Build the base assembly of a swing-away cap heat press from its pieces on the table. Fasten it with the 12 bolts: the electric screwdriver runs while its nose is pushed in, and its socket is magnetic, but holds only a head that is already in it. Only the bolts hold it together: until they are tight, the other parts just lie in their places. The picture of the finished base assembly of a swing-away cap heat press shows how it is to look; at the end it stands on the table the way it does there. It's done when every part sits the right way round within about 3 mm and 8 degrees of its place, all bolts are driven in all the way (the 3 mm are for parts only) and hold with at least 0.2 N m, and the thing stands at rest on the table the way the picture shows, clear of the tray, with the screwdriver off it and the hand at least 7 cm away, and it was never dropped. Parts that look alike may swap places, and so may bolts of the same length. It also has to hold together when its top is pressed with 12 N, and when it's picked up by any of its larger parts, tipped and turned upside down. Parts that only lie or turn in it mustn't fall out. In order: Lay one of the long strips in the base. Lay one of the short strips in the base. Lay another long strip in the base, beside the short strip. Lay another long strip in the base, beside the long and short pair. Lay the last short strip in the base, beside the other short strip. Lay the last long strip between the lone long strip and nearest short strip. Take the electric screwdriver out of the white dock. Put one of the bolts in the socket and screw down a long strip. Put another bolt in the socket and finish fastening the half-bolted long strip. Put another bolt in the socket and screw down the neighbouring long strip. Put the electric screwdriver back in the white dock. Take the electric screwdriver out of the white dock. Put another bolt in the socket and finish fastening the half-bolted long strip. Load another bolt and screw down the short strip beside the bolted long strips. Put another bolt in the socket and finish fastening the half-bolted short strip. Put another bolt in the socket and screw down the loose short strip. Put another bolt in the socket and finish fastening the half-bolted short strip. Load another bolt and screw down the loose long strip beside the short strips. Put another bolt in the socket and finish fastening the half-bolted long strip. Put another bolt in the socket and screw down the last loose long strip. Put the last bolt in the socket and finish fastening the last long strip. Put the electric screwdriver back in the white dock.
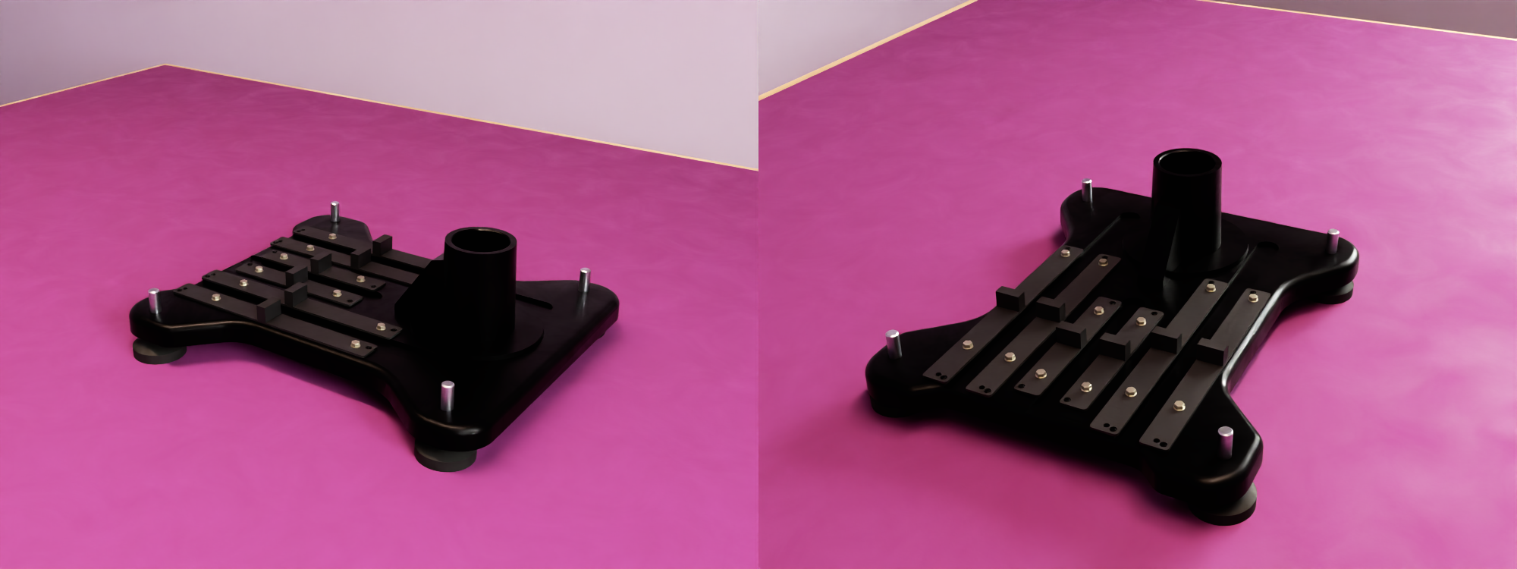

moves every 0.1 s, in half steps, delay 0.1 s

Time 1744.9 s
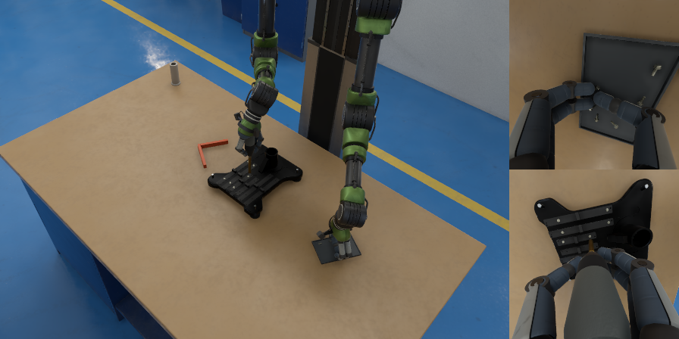C545 R501787557503600507575493566019t500477644i512513646m488513646e515744650 L579832474507597475472526592000t500508628i512492631m488493631e591740550

Lt500494497i500505497m500506497
Lt500490493i500509495m500510494
Lt500489492i500510495m500510494
L500496502
Lt500495497i500505498m500505498
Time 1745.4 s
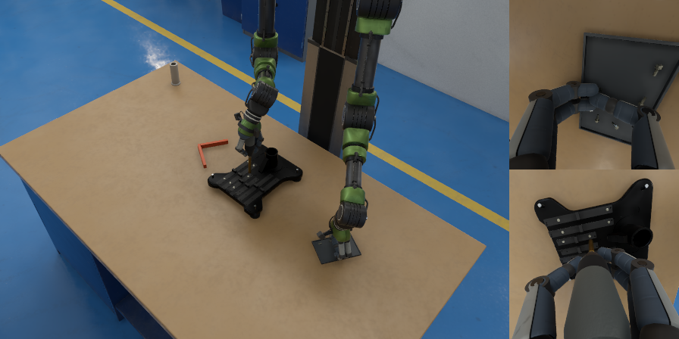C545 R501787557503600507575493566019t500477644i512513646m488513646e515744650 L579832473507597475472526592000t500503627i512497629m488498629e591740550

L499494504
hold
L500492502t500496498i500504498m500504498
L500490502
L500488502i500503498m500503498
